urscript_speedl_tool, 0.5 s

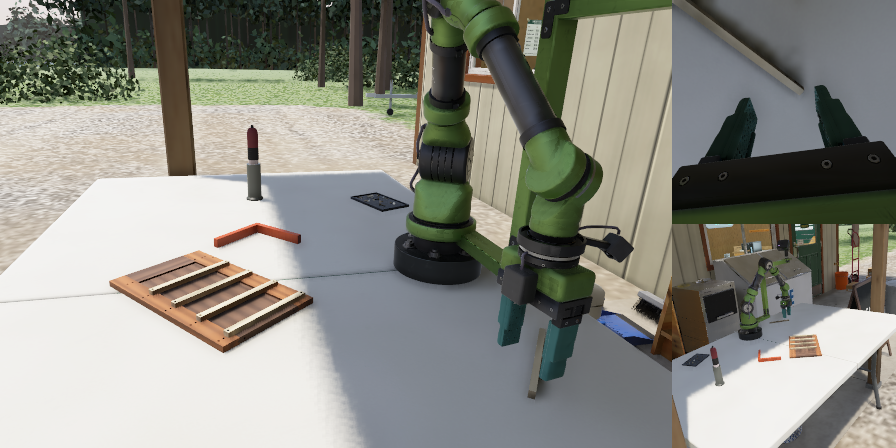R 242 329 490, 0 100 1, 37 1 -93, 62. Camera 382, 1 33 94, 100 -2 0

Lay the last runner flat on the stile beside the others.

speedl(in_tool([-0.008, 0.031, 0.038, 0.01, -0.01, -1.26]), a=5)
rq_move(196)
